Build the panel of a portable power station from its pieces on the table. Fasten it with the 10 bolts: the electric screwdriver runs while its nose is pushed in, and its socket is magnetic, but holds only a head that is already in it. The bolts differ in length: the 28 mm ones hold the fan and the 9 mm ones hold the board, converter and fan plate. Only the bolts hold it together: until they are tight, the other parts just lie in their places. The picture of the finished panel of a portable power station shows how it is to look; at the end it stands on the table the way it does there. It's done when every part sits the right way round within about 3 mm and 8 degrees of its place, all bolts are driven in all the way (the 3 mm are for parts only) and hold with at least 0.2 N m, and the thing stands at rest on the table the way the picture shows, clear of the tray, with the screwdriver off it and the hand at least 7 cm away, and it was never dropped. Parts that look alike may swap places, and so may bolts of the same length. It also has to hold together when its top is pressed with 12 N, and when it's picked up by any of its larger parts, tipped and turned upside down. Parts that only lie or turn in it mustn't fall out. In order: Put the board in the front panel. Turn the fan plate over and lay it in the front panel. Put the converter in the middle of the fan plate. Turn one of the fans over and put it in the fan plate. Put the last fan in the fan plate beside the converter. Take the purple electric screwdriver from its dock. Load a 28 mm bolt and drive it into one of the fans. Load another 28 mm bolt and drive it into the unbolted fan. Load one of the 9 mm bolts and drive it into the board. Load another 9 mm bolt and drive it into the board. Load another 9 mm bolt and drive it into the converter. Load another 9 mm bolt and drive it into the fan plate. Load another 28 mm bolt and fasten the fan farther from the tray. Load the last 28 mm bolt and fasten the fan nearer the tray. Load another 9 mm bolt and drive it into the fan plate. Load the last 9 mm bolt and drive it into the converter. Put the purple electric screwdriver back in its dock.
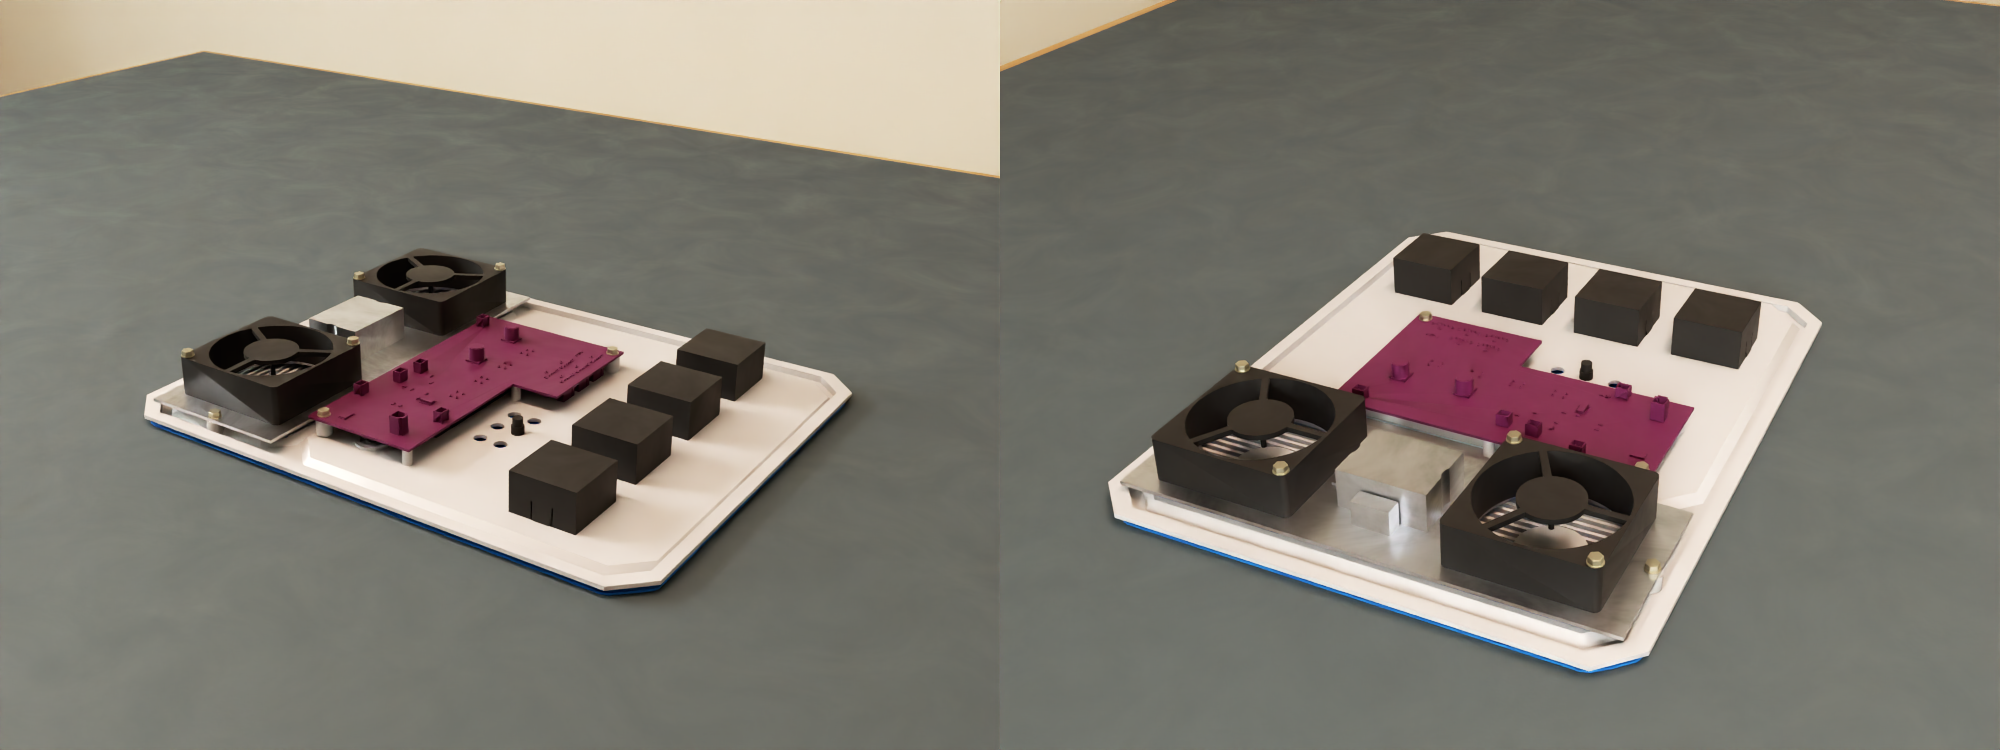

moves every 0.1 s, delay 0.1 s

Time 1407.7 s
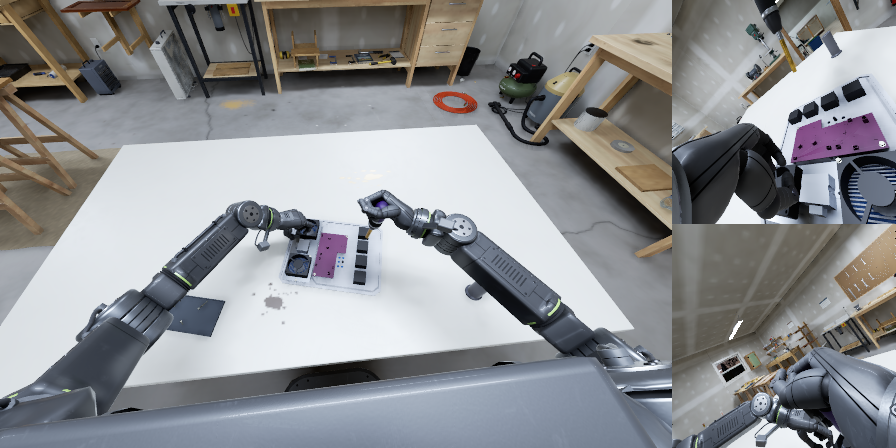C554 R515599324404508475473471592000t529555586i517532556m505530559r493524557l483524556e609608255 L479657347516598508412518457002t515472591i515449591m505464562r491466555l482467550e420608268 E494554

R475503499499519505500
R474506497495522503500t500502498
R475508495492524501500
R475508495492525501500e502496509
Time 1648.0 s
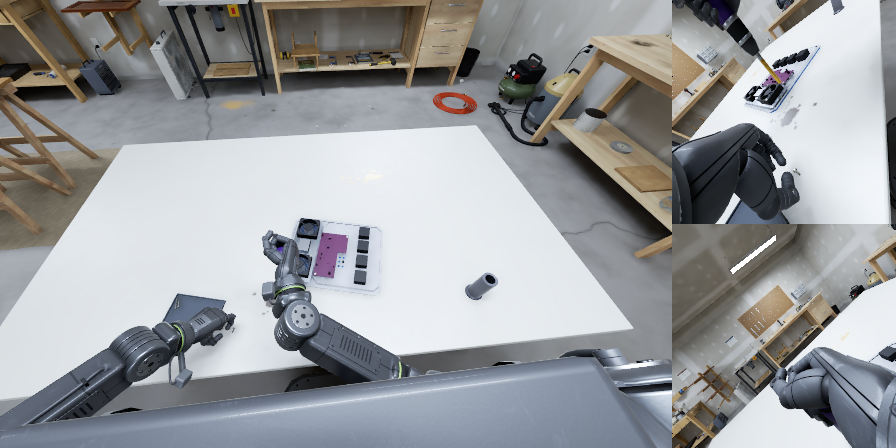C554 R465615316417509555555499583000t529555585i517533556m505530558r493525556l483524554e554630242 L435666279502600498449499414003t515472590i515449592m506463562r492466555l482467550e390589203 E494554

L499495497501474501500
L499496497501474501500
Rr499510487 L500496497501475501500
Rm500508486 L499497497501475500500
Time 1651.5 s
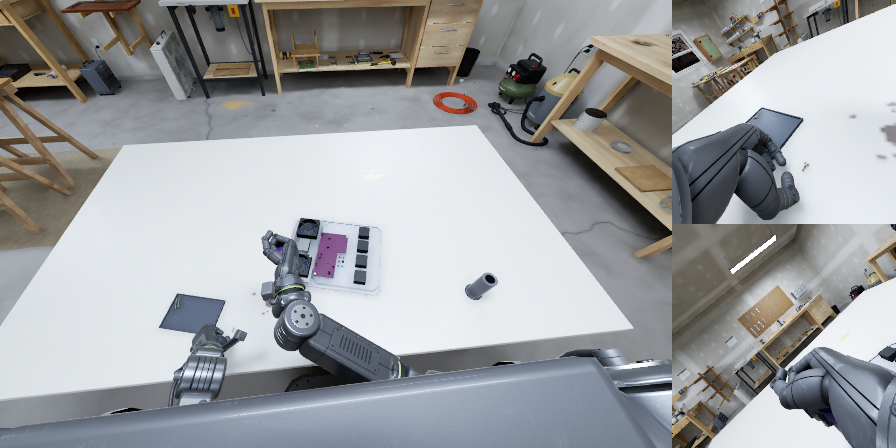C554 R465615317417509555555499583000t529555585i517533556m505530558r493525557l483524555e554630242 L434672278514597520583500444003t515472590i515449592m506463562r492466555l482467550e450615182 E494554

hold
hold
hold
Rl499510485
hold
hold
hold
Rt499501500
hold
hold
Rl498510485
hold
hold
Rt499501499
hold
Rl499510484
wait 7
L502501501
L505504506500502500500e488503506
L508507510500503500500e481505510
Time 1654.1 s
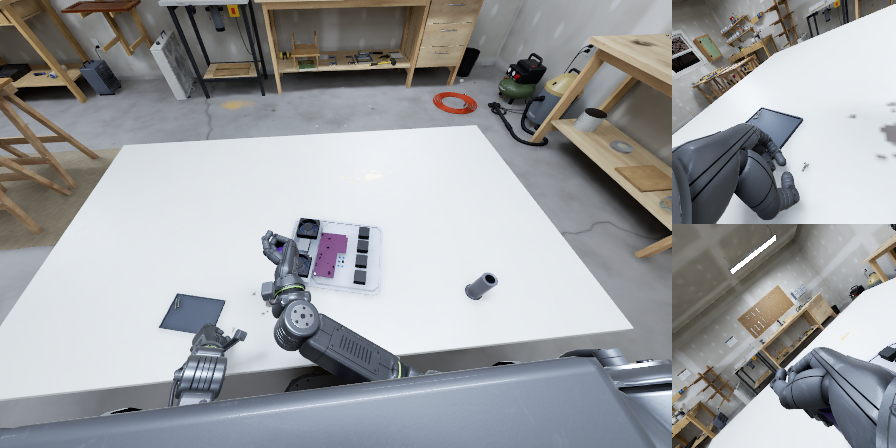C554 R465615317417509555555499583000t529555586i517533556m505530558r493525556l482524555e554630242 L434672278514597520583500444003t515472590i515449592m506463562r492466555l482467550e450615182 E494554

Rt499502499i499505492r499510488 L507509511500504500500
L506509509e481504510
L504508505
L503506503e485501505
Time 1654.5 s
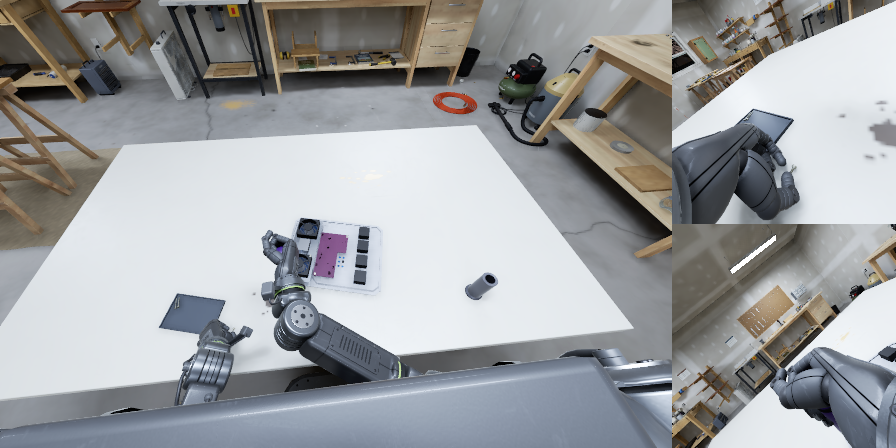C554 R465615317417509555555499583000t529555585i517533556m504530558r493525557l482524555e554630242 L436675281514597519581500441003t515472590i515449592m506463562r492466555l482467550e445617184 E494554

L502505501
L501504500500501500500
L501503500
Rr499510487
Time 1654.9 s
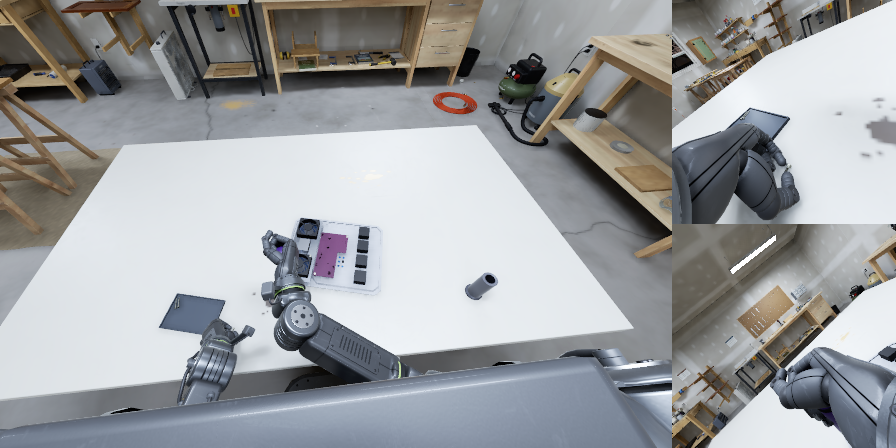C554 R465615317417509555555499583000t529555585i517533556m504530558r493525557l482524555e554630242 L436677282515597519581500441003t515472590i515449592m506463562r492466555l482467550e441617186 E494554

hold
hold
hold
Rt500501499
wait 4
Rl499510483
hold
hold
Rl499511484 Lt500498499i500503499r500500499l500500499
Rm500508486 Lt500497499m500500497r500500497l500500498
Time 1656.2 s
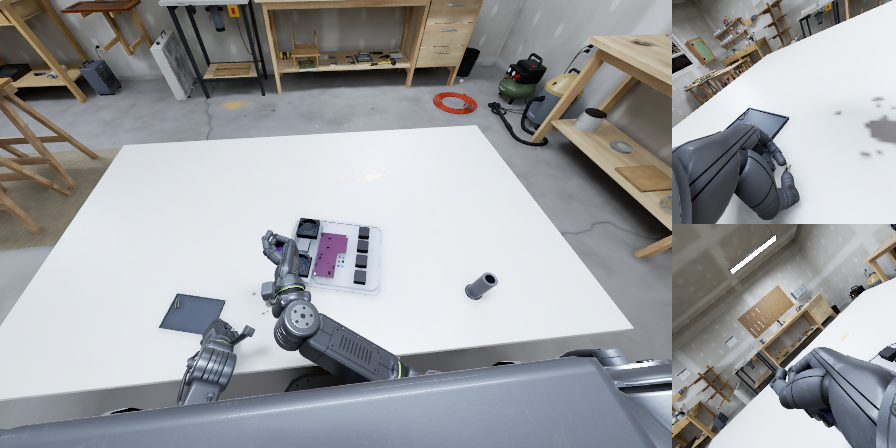C554 R465615317417509555555499583000t529555585i517533556m504530558r493525557l482524554e554630242 L436677282515597519580500440003t515472590i515449591m506463562r492466555l482467550e441617186 E494554

Ri500505492 Lt500497499i501504499
Lt500497499l500500498
Lm500500497r500500498l500500498
Lt500498500i500501500r500500498
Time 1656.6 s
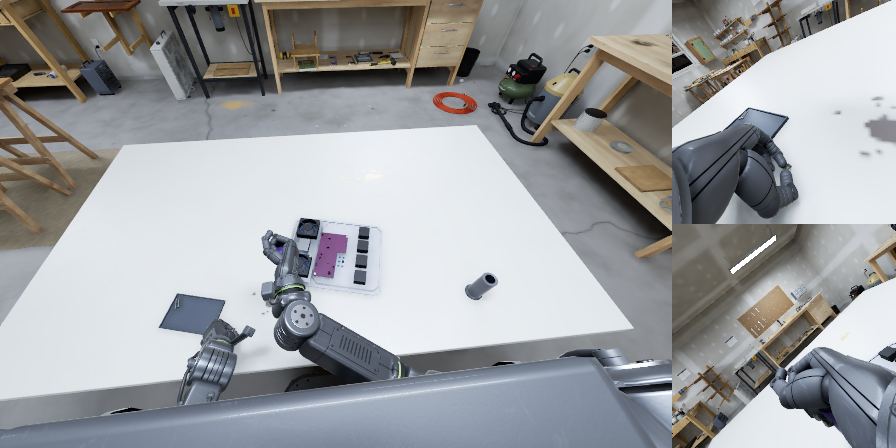C554 R465615317417509555555499583000t530555585i517533556m505530558r493525557l482524554e554630242 L436677282515597519580500440000t515469589i516453590m506463559r492466553l482467548e441617186 E494554

Li500501500m500500497r500500498l500500498
L501500499t500498500i500502500m500500498r500499498
L501501499l500499498
Rt499501500 Lm500500499
